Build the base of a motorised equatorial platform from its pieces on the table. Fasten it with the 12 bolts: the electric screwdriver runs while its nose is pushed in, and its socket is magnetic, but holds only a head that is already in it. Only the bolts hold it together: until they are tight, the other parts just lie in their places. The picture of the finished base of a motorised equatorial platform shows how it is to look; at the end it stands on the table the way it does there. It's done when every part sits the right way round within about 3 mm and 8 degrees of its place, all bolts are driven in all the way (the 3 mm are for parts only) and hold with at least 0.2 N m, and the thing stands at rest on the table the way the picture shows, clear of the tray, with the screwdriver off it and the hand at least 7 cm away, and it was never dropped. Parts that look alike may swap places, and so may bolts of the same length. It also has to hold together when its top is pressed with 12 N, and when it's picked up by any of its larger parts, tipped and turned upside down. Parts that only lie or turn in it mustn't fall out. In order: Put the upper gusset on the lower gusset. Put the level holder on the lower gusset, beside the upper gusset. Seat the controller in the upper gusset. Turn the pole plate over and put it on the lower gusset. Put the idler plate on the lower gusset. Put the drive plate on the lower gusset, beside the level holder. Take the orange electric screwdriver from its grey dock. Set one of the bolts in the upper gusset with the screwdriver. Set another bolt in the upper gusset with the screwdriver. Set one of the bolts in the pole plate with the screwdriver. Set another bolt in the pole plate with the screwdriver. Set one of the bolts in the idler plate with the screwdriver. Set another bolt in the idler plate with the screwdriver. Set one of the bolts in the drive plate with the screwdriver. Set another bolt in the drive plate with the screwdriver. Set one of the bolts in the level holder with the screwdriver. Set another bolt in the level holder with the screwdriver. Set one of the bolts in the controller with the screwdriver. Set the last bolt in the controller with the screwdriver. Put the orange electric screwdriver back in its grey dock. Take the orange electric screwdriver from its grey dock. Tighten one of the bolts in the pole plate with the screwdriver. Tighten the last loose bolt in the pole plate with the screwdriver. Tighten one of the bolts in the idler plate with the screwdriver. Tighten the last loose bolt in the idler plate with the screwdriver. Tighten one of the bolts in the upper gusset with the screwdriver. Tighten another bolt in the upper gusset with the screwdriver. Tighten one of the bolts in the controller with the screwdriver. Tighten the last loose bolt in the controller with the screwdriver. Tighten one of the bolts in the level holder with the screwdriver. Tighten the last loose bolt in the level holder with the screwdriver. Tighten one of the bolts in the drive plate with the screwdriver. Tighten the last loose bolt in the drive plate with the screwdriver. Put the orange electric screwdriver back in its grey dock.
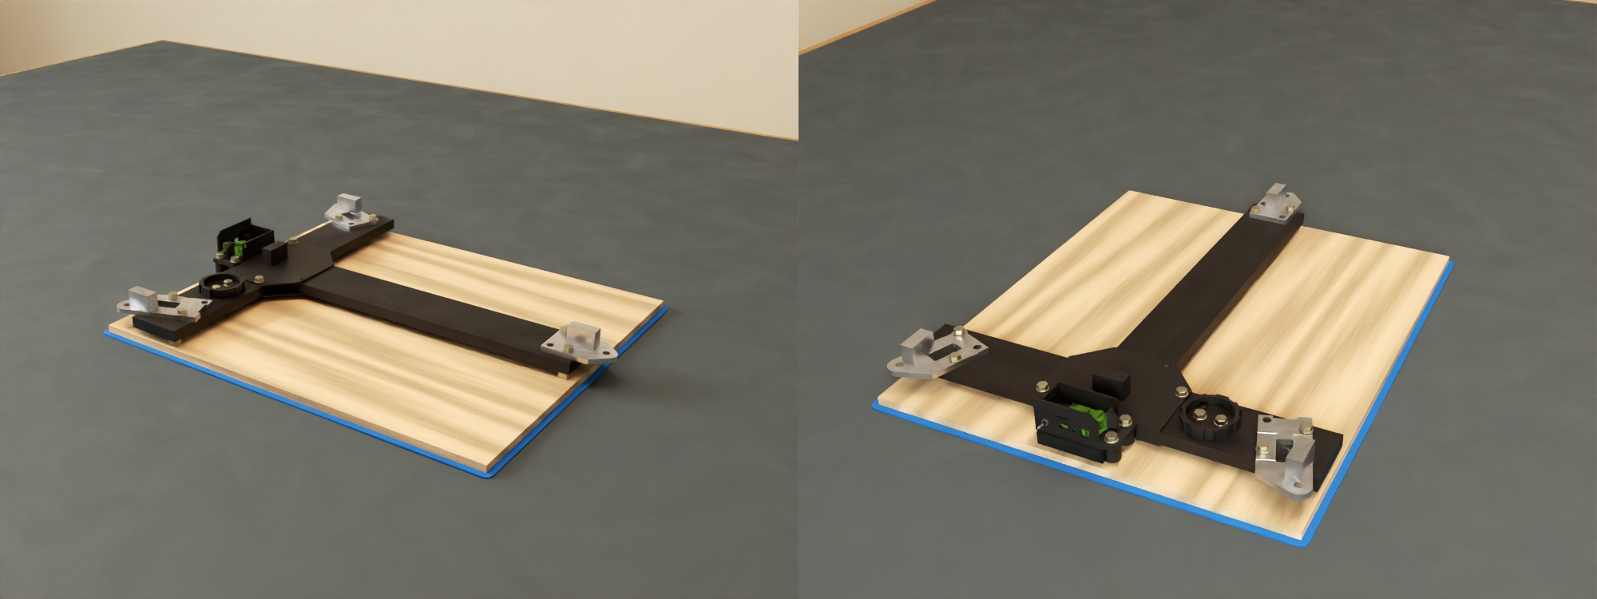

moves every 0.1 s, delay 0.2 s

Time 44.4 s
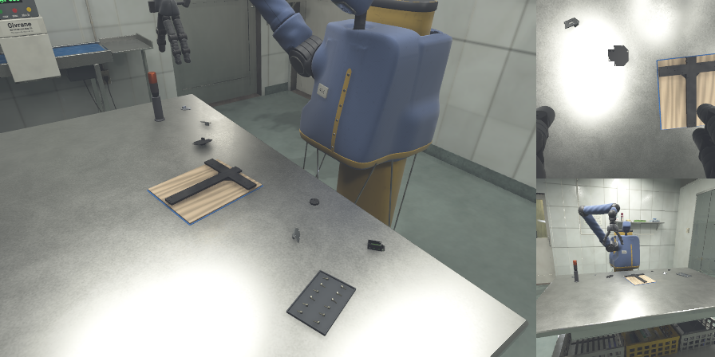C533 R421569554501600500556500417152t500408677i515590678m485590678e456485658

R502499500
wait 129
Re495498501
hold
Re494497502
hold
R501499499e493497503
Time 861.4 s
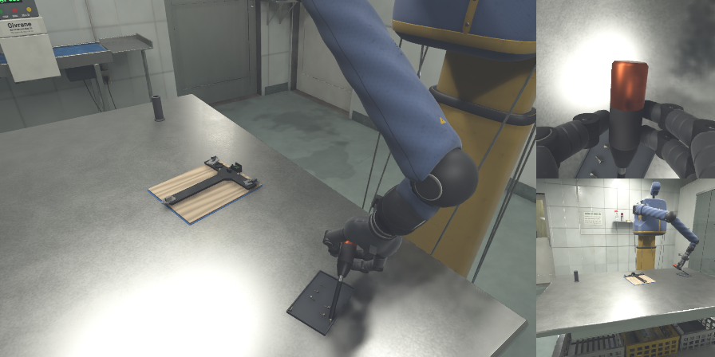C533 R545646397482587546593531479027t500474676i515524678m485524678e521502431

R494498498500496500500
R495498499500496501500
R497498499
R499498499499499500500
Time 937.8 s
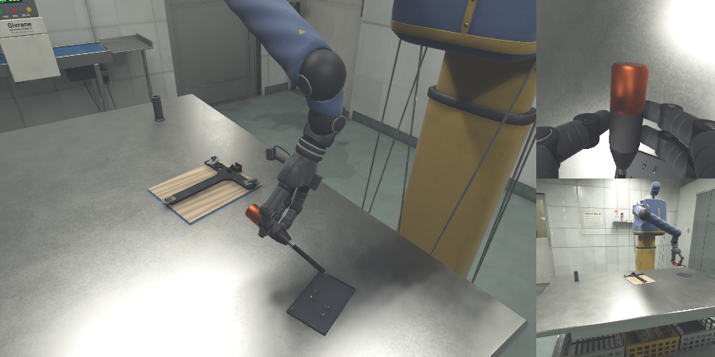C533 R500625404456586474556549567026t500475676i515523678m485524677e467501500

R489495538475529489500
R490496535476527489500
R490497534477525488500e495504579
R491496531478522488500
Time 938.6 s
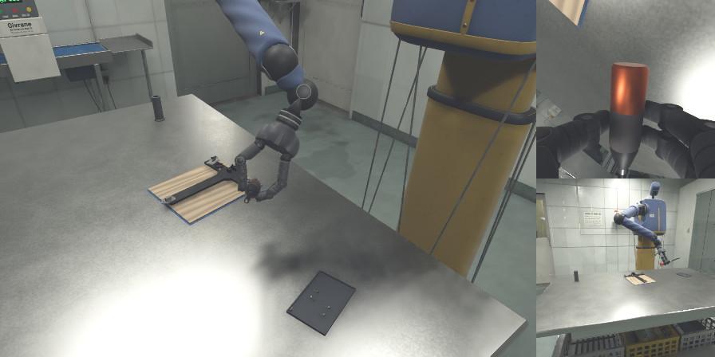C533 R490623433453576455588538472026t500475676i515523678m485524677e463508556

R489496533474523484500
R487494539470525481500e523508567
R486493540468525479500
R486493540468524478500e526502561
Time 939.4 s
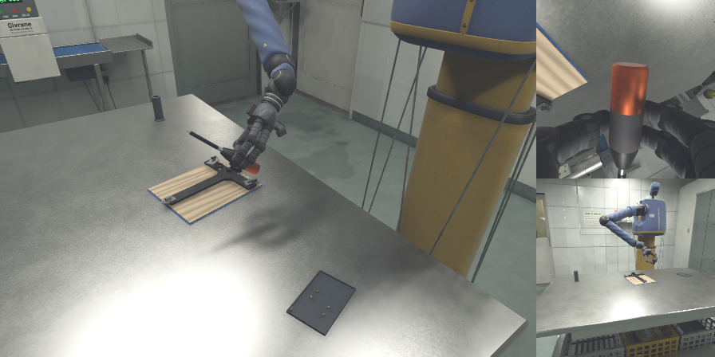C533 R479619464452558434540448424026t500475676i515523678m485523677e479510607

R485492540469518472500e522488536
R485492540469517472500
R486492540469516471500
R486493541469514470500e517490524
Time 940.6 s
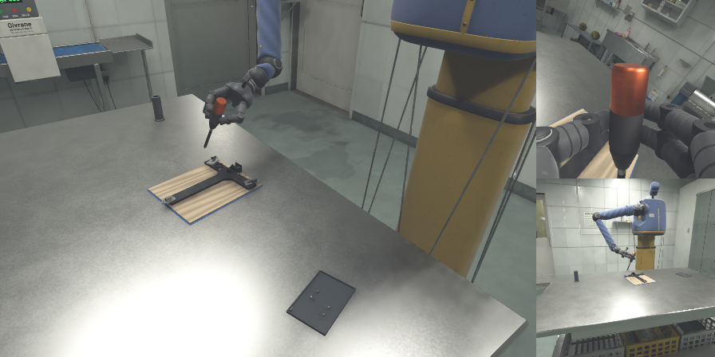C533 R458609518453517413416461538026t500475676i515523678m485523677e501497643

R496511513490502489500
R499511505495501495500
R500509500498501499500
R501506499
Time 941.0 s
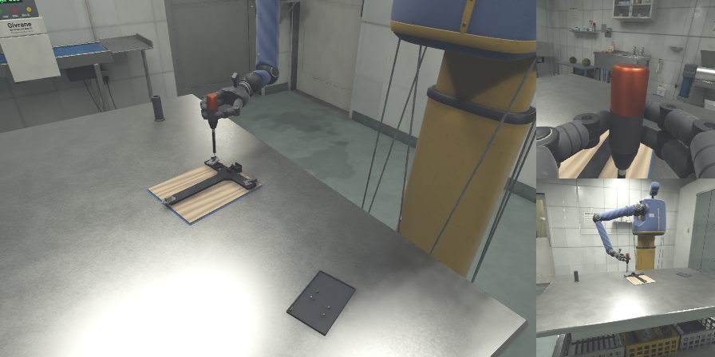C533 R454614529453509412412498547026t500475676i515523678m485523677e502504641

R502502499
hold
hold
hold
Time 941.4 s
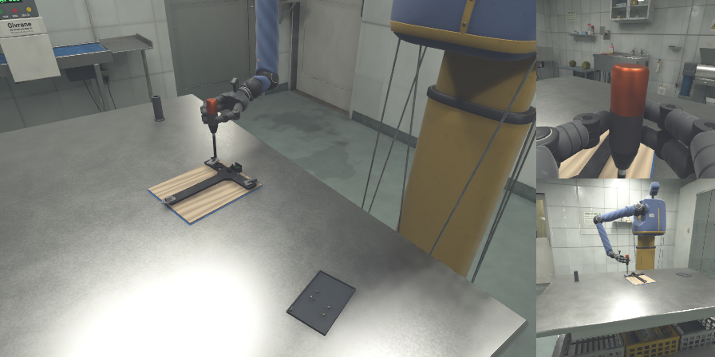C533 R454617529452508412412499548026t500475676i515523678m485523677e502506640

hold
hold
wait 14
R501499502e497502496
R501500504
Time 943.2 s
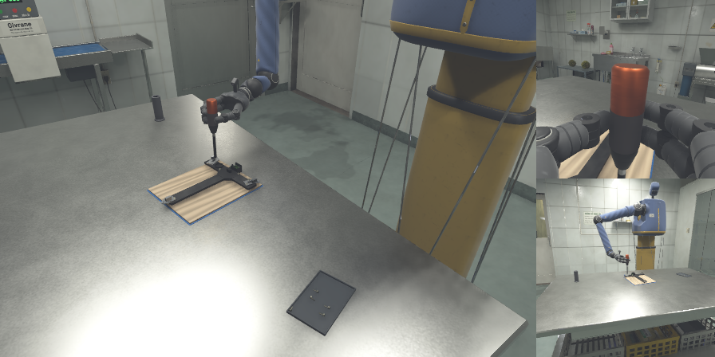C533 R454617529452508412412499548026t500475676i515523678m485523677e502506640

R502500504
R502500502
R502500500
R502500500
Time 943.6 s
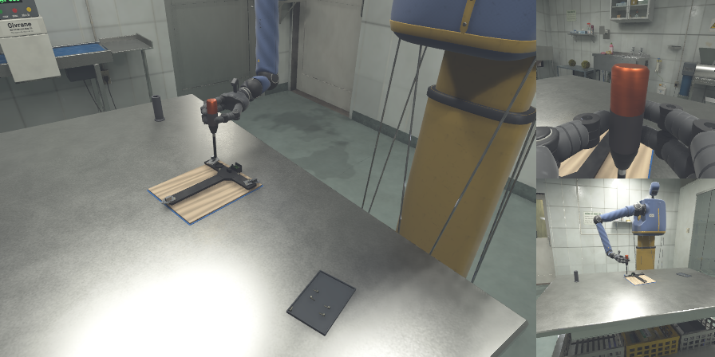C533 R454617530452508412412499548026t500475676i515523678m485523677e501506639

R501500500
R501500500
R501500499
R501500499
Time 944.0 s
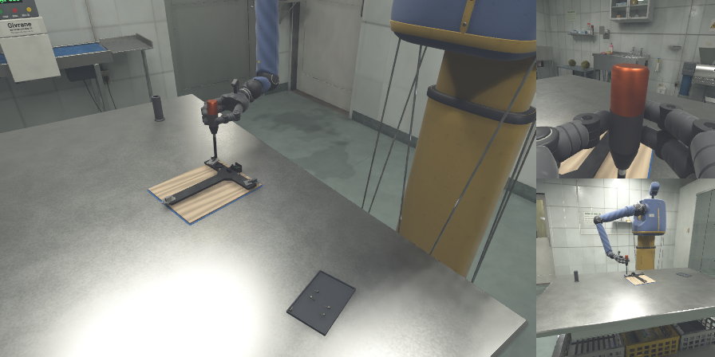C533 R454618530452508412412499548026t500475676i515523678m485523677e501507639

R501500500
R502500500
R502500500
R502501500
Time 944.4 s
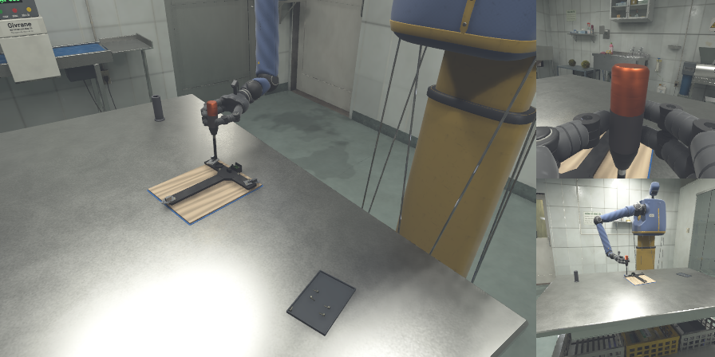C533 R454619530452508412412499548026t500475676i515523678m485523677e501508639

R502501499
R501500499
R501500500
R502498500
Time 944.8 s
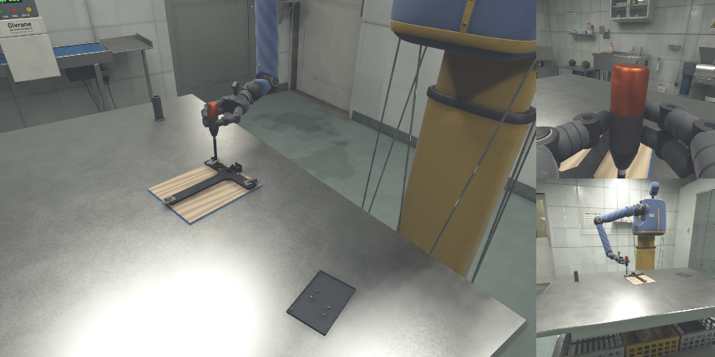C533 R454620530452508412412499548026t500475676i515523678m485523677e501509638

hold
R501498500
hold
hold
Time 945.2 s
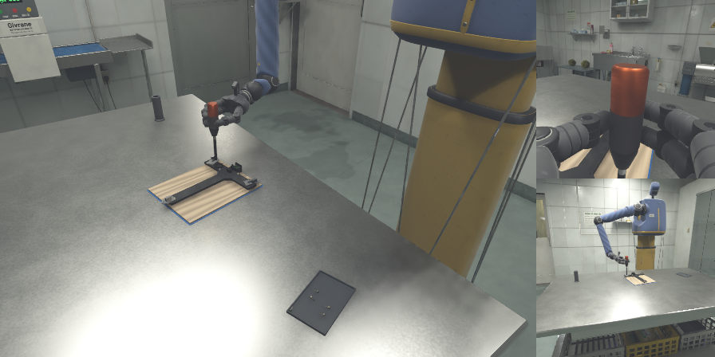C533 R454620530452508413412499548026t500475676i515523678m485523677e501509638

hold
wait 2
R501500500
R501502500
hold
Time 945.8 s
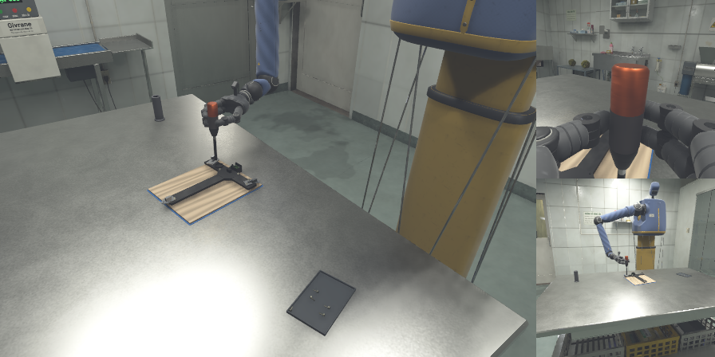C533 R454620530452508412412499548026t500475676i515523678m485523677e501508638

hold
R501501500
hold
R502501500
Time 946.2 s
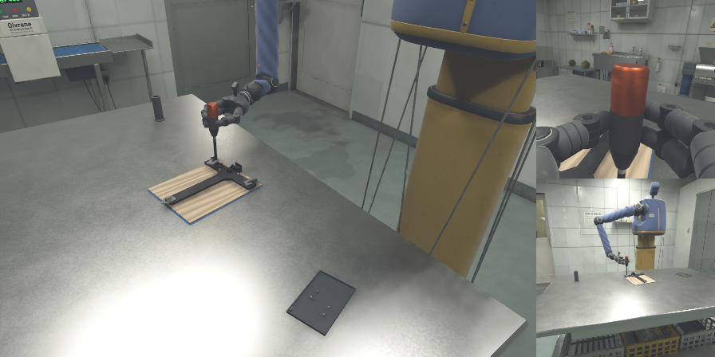C533 R454621530452508412412499548026t500475676i515523678m485523677e501509638

hold
hold
hold
R502501500
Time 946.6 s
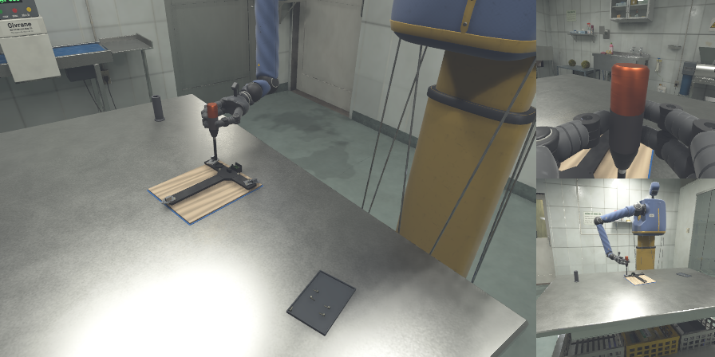C533 R454621530452508412412499548026t500475676i515523678m485523677e501509638

hold
R501501501
R501501501
hold
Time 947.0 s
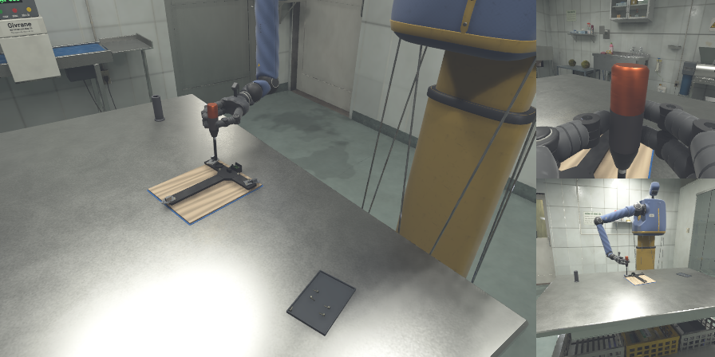C533 R454621530452508412412499548026t500475676i515523678m485523677e501510638

hold
hold
hold
Re533513526
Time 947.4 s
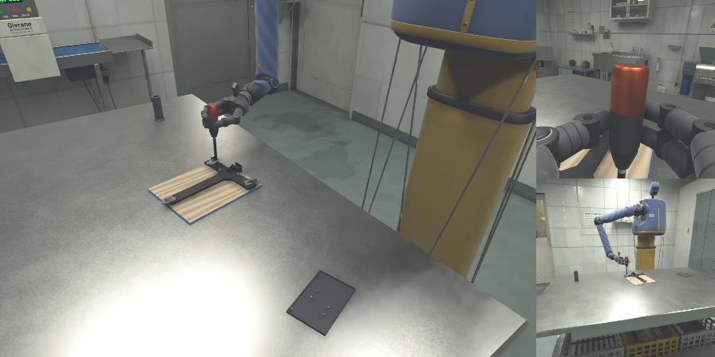C533 R454621530452508412412499548026t500475676i515523678m485523677e501510638

hold
R502497503
R501493502
R501489500
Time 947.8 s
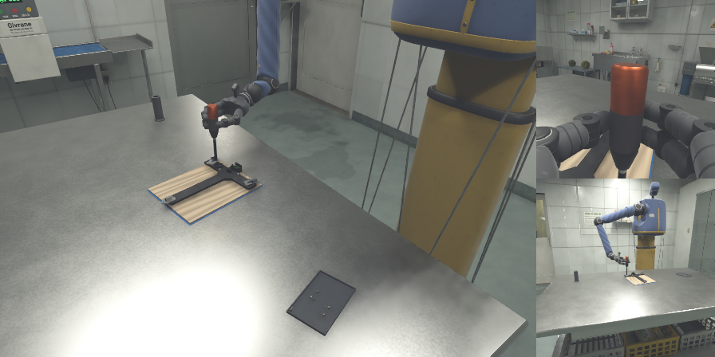C533 R454621530452508412412499548026t500475676i515523678m485523677e507512643

R502487498
R502487496
R503491496
hold
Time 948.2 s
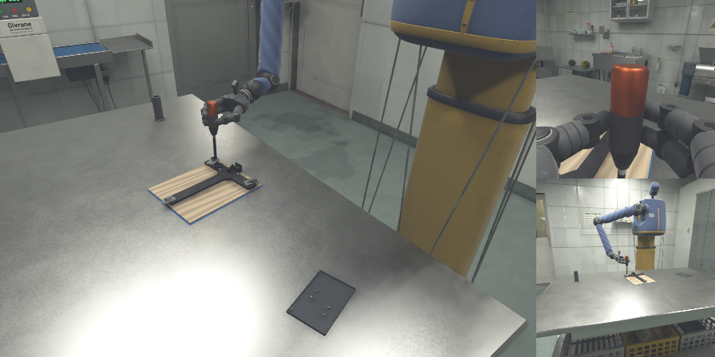C533 R454618530452508413412499548026t500475676i515523678m485523677e509509645

R501497500
hold
hold
hold
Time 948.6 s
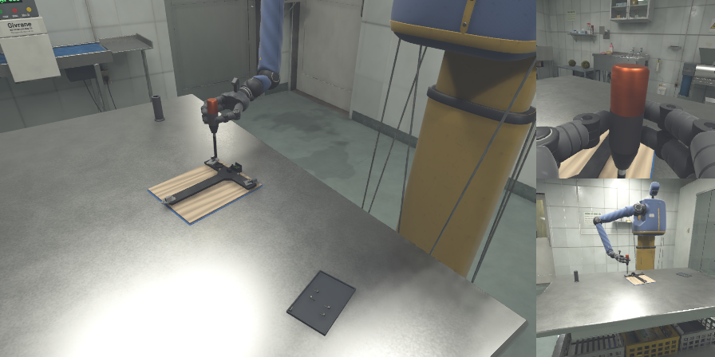C533 R454617529452508413412499548026t500475676i515523678m485523677e509508646

hold
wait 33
Ri500485494
hold
hold
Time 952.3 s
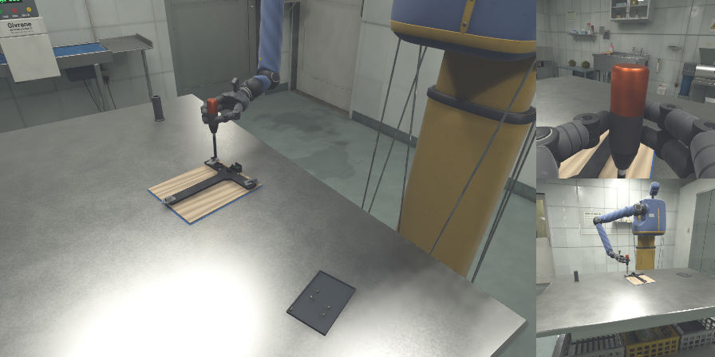C533 R454617529452508412412499548026t500475676i515523678m485523677e509508646

hold
hold
hold
Ri500486495
hold
hold
Rm500485495
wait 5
R502495499
R502493498501500500500
R504491494503500500500
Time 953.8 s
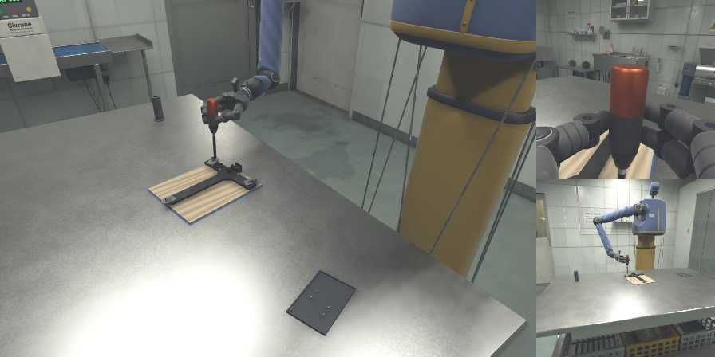C533 R454616529452508412412499548026t500475676i515522677m485523677e509508646

R507490489506499501500
R510491482510499501500
R512494477514499501500
R515498472517498501500
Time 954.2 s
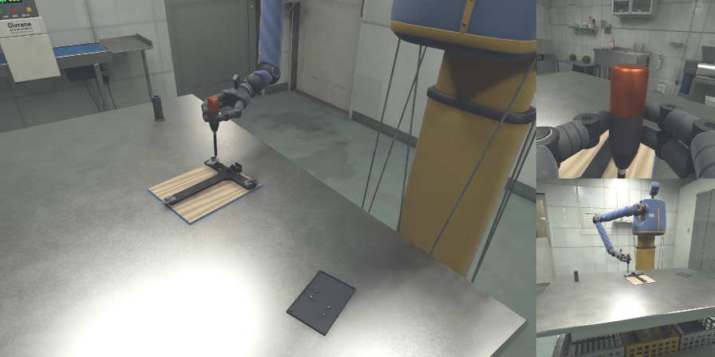C533 R456614525453513413412495547026t500475676i515522677m485523677e509504647

R518502468518497501500
R519504466519496502500
R520506467520495501500
R520507467520495501500
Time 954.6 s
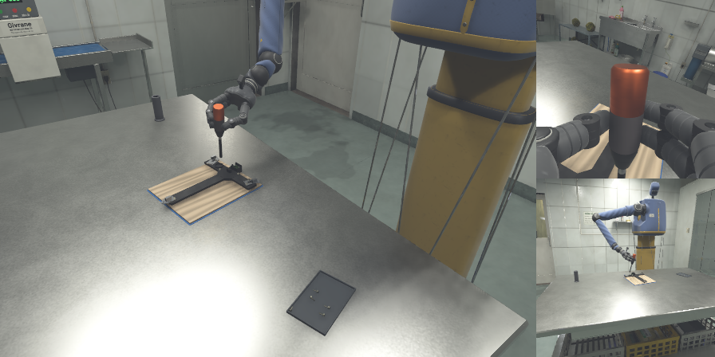C533 R463616510455536419411480541026t500475676i515522677m485523677e507498648

R519507467519495501500e488505487
R520508467519494500500
R520510467519494500500
R520512467519493500500
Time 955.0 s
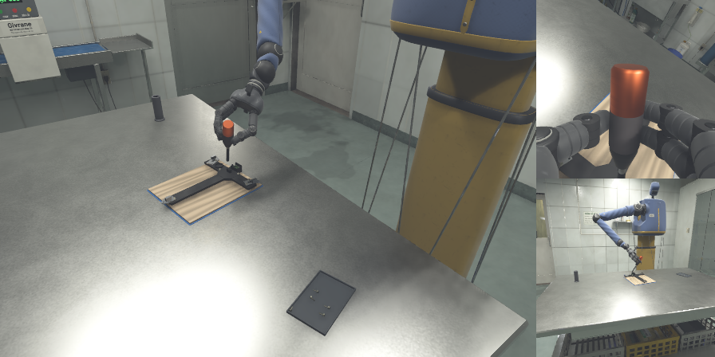C533 R470620498459555428409470529026t500474676i515522677m485523677e504500644

R519513466519493499500
R519513466519492499500e475520462
R520513466519492499500
R520513465518492498500i500486496
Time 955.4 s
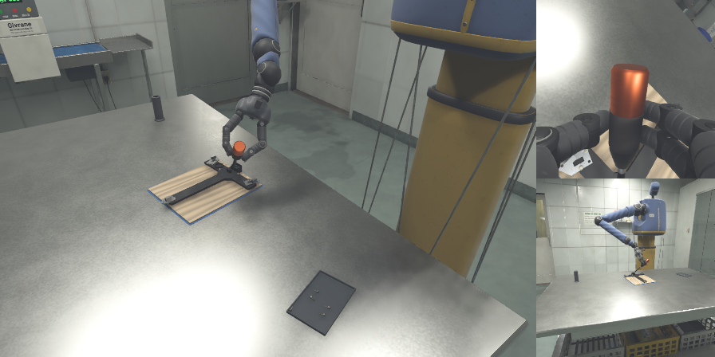C533 R479628482466576444407464507026t500474676i515522677m485523677e494511629

R520514466518492497500
R520514467518492497500e470521430
R519514468518491497500
R519514467517491496500i500486495e479524423
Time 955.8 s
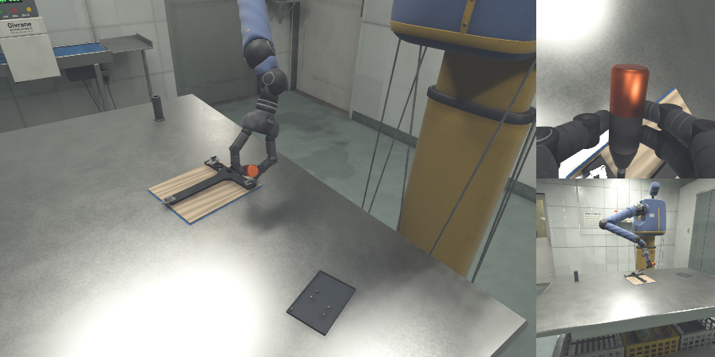C533 R487635470473587459407466489026t500475676i515522677m485523677e485519611

R519515468517492495500
R518514468517492495500
R518513466517491495500
R518513467517491495500
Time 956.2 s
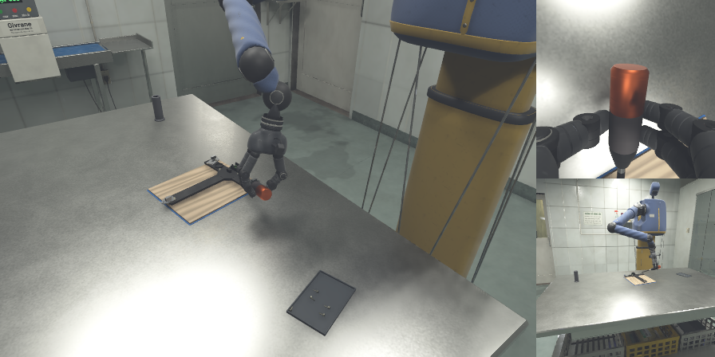C533 R494642456482596478408476469026t500475676i515522677m485523677e475529580

R518513468516492494500e495498416
R517513473514493495500e494486422
R514514479511494496500e497485435
R510514486508496497500e500490454
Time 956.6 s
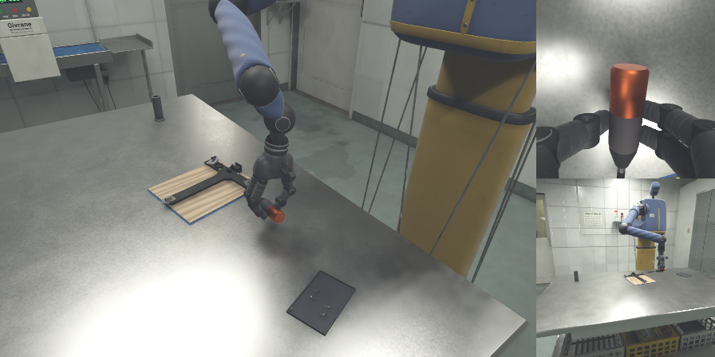C533 R501649443492600498412492453025t500475676i515522677m485523677e472533544

R505513493505498498500e501494472
R503510498
R502507500e501501495
R501503500
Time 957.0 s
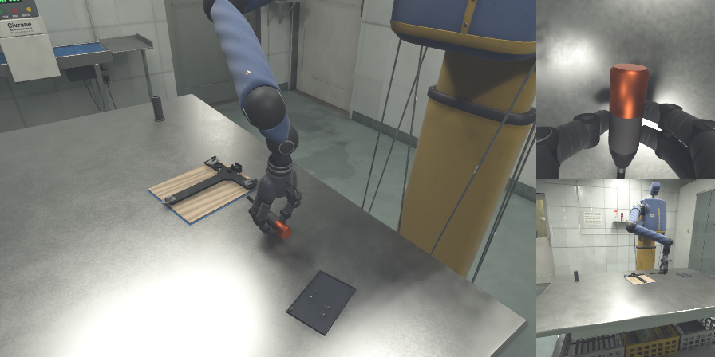C533 R504656438495600509415500447025t500475676i515522677m485523677e472529523

R501500499
hold
hold
hold
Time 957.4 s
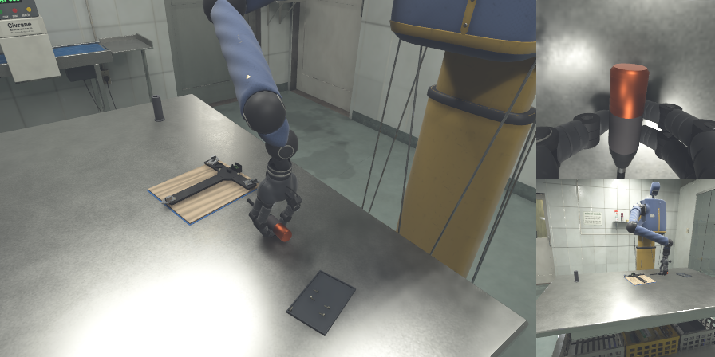C533 R505658438495600509415501447025t500475676i515522677m485523677e472529522

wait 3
R501500500
R501501500
R502501499
R502500499
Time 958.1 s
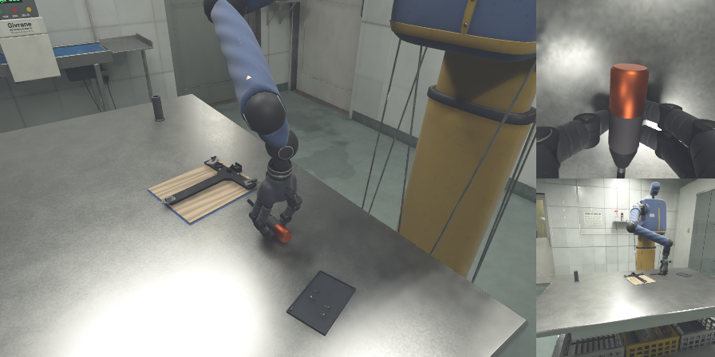C533 R505658438495600508415501447025t500475676i515522677m485523677e472529522

R501500500
R501498500i500487496m500484494
hold
hold
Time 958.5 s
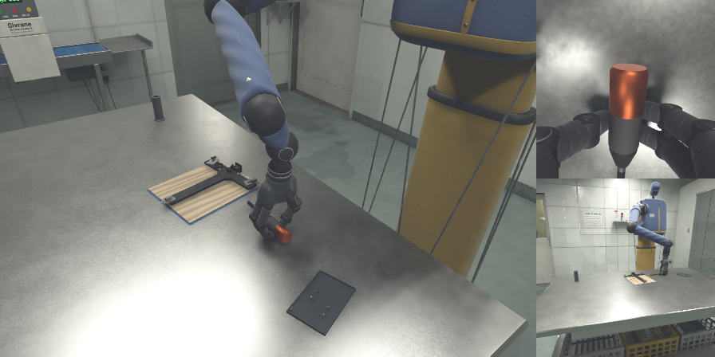C533 R505659438495600508415500447025t500474676i515522677m485523677e472530522

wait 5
R502499500
R501500500
R501498500
hold
hold
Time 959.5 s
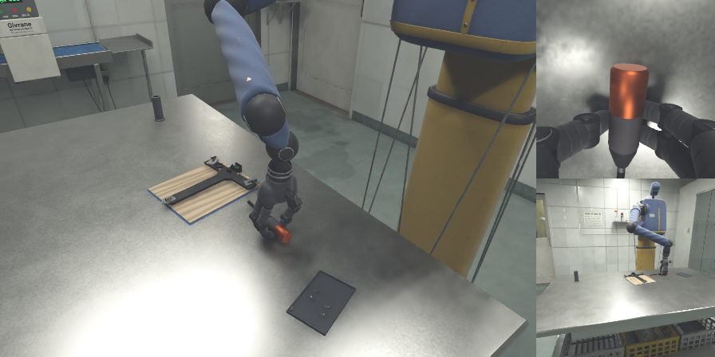C533 R505659438495600508415500447025t500474676i515522677m485523677e472530522

hold
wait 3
Rt500515495i500490497m500488496
Rt500505499i500497499m500496499
Rt500499500i500501500m500501500
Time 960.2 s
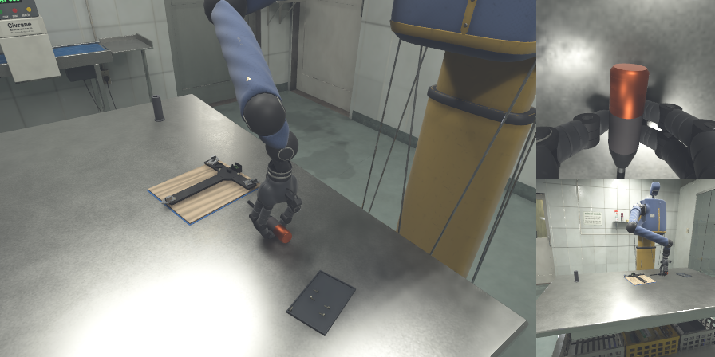C533 R505659438495600508415500447026t500474676i515522677m485523677e472530522

R501499499t500498500i500502500m500502500
Rt500498499i500504500m500503500
Rt500497499i500505500m500504499
Rt500496500i500509501m500505500
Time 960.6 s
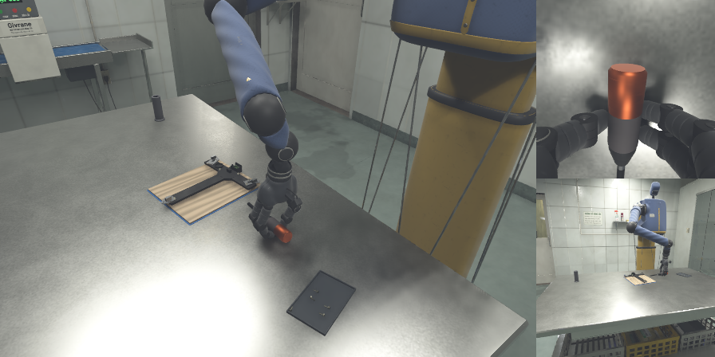C533 R505659438495600508415500447030t500471677i515523677m485525678e472530522

Rt500495500i500509501m500505500
Rt500498500i500508501
Ri500507501
Rt500501500
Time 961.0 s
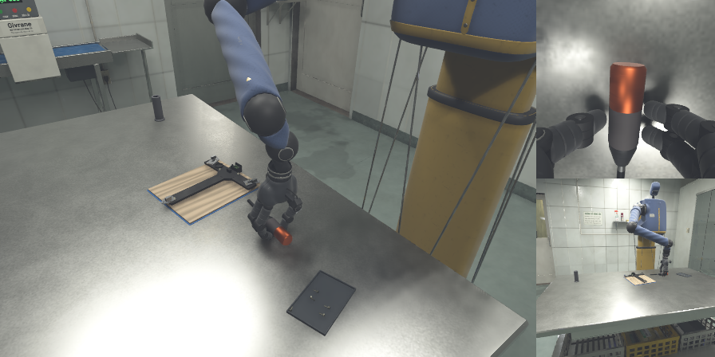C533 R505659438495600508415500447041t500466676i515530677m485530677e473530522

hold
hold
Ri500503502
hold
Ri500502502
Ri500502501
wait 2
Ri500502501
R502500501500500499500
R501500502497500498500i500501501
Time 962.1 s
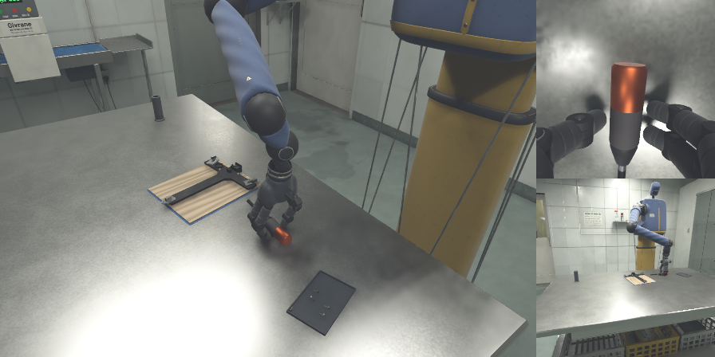C533 R505659438495600508415500447042t500467676i515533678m485531677e472530522

R499500503495501497500
R498500504494501496500
R499500503494501496500
Ri500500499
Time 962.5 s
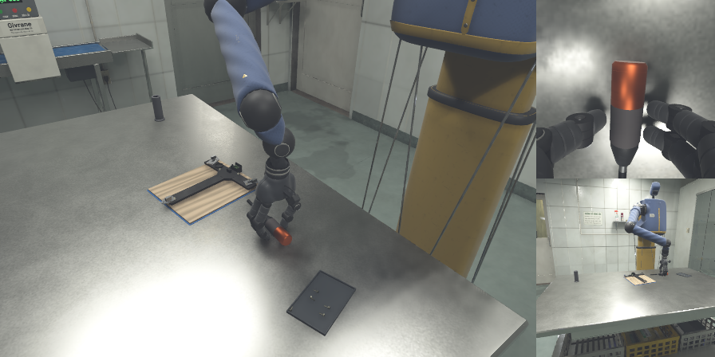C533 R504659438499600502415500448042t500467676i515533679m485531677e471530530

R501499500i500499499
hold
Ri500499500
Ri500499500
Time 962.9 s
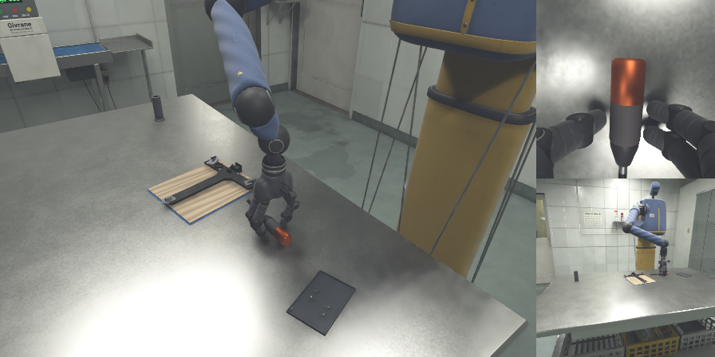C533 R504659439501600499414500448042t500467676i515533678m485531677e471530533

hold
hold
hold
hold
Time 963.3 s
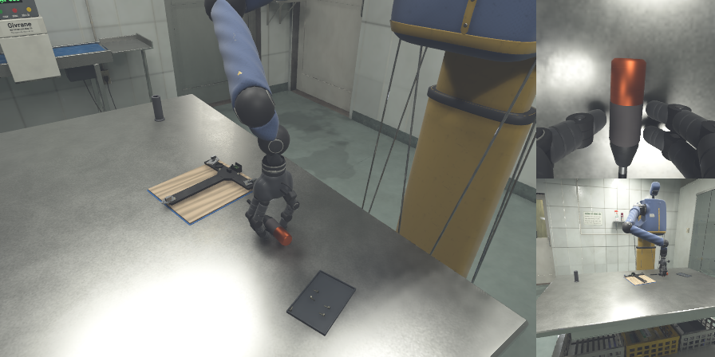C533 R504659439501600499414500449042t500467676i515532678m485531677e471530534

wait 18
Rt500501501i500497500m500499501
Rt500504501i500495500m500496501
Ri500495500
Rt500506500i500495500m500495500
Rt500506500i500495500m500494500
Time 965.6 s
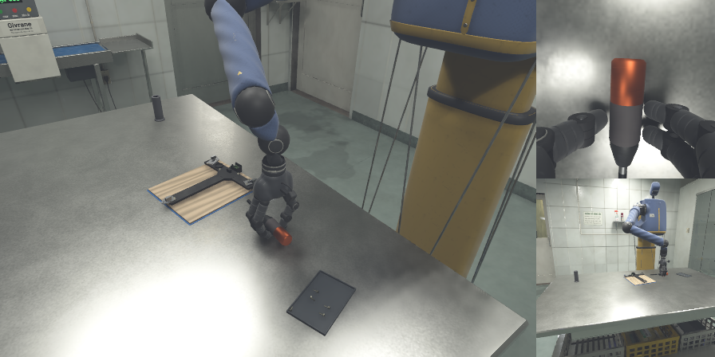C533 R504659439501600499414500449037t500469677i515529678m485529678e471530534

Rt500506500i500500499m500494500
Rt500507497i500495498m500495498
Rt500514494i500488496m500489496
Rt500521491i500482495m500483494
Ri500483494m500483494
